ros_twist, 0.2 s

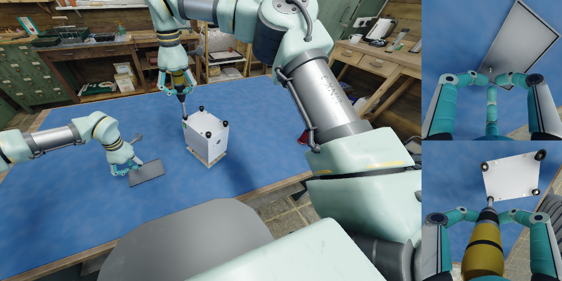R 584 -75 314, 3 -4 -100, -97 25 -4, 31, tips 0 -31 134, 20 8 132, -15 10 130. L 531 186 36, 0 0 -100, -39 -92 0, 14, tips 0 15 133, 13 -8 133, -13 -7 133. Base. Head -19 47. Camera 99 -24 573, 65 -22 -73, -32 -95 0

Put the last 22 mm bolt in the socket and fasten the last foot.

right_twist: {linear: {x: -0.004, y: -0.004, z: -0.007}, angular: {x: 0.00, y: 0.00, z: 0.00}}
right_gripper: {position: 0.016}
right_thumb: {thumb_x: 0.000, thumb_y: 0.001, thumb_z: -0.007}
right_index: {index_x: -0.031, index_y: 0.002, index_z: -0.026}
right_middle: {middle_x: 0.006, middle_y: 0.030, middle_z: 0.018}
left_twist: {linear: {x: 0.000, y: 0.000, z: 0.000}, angular: {x: 0.00, y: 0.00, z: 0.00}}
left_gripper: {position: 0.014}
left_thumb: {thumb_x: 0.000, thumb_y: 0.000, thumb_z: 0.000}
left_index: {index_x: 0.000, index_y: 0.000, index_z: 0.000}
left_middle: {middle_x: 0.000, middle_y: 0.000, middle_z: 0.000}
cmd_vel: {linear: {x: 0.000, y: 0.000}, angular: {z: 0.00}}
head: {pan: 0.00, tilt: 0.00}
